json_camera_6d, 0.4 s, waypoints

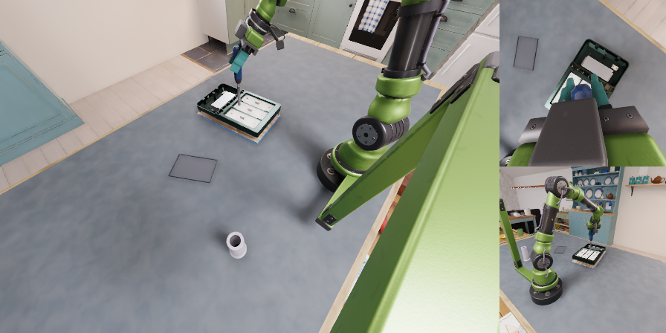R -51 -343 599, -56 49 66, -14 -85 51, 31. Camera 533, 0 -55 -84
{"arm": {"position": [-0.051, -0.343, 0.599], "rotation": [-0.814, -0.195, -0.547, -0.141, -0.848, 0.511], "gripper": 0.031}}

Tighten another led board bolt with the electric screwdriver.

{"arm": {"position": [-0.052, -0.342, 0.599], "rotation": [-0.820, -0.190, -0.541, -0.142, -0.847, 0.512], "gripper": 0.000}}
